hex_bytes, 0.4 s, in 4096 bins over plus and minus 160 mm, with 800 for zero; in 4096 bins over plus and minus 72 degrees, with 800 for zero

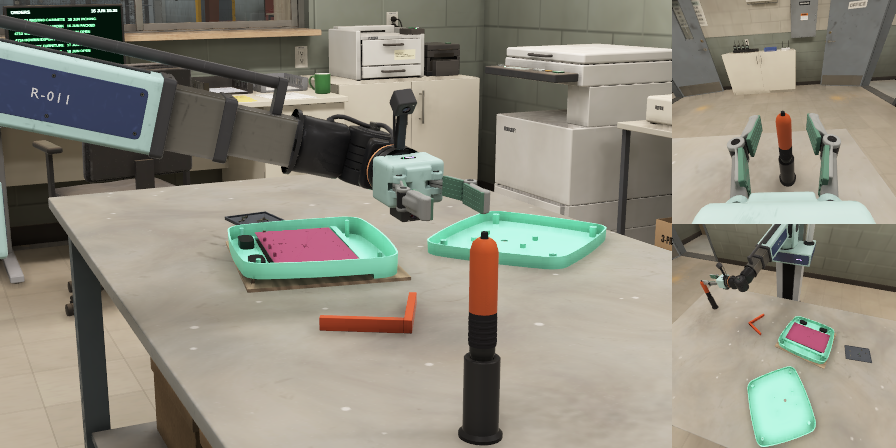R 124 228 1038, 38 7 -92, -93 2 -38, 58. Base. Camera 473, 0 23 97, 100 1 0

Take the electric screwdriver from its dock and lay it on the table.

40281A8368128407F365B800800800
